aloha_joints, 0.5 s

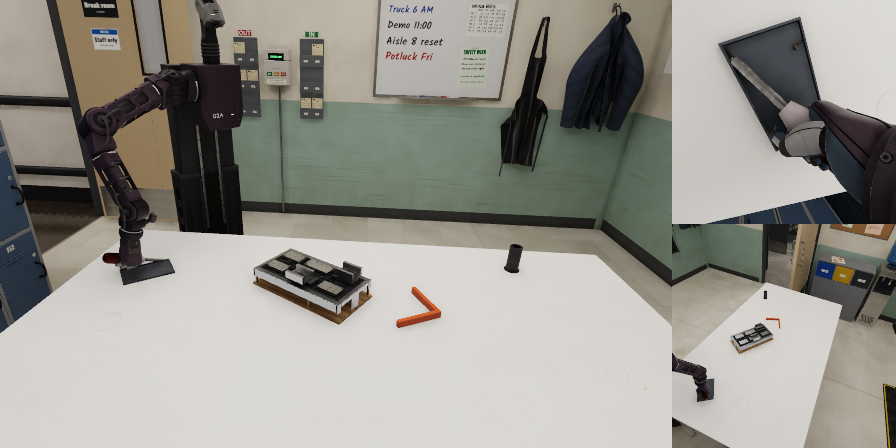R joints 61 66 -120 80 66 -44 23, 280 -462 22, -66 -33 -68, 72 0 -69, 0, tips 30 53 87, 16 29 60, 5 28 60, -7 24 56, -18 24 54. Torso joints 773. Base. Camera 1539 -703 671, -68 61 -41, 66 75 2
[1.057, 1.155, -2.102, 1.396, 1.153, -0.765, 0.395, 0.00, 0.030, 0.053, 0.087, 0.016, 0.029, 0.060, 0.005, 0.028, 0.060, -0.007, 0.024, 0.056, -0.018, 0.024, 0.054, 0.773, 0.000, 0.000, 0.000]

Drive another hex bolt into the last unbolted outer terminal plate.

[1.056, 1.156, -2.101, 1.397, 1.154, -0.773, 0.411, 0.00, 0.029, 0.055, 0.085, 0.017, 0.039, 0.046, 0.005, 0.038, 0.050, -0.009, 0.035, 0.045, -0.018, 0.035, 0.038, 0.773, 0.000, 0.000, 0.000]
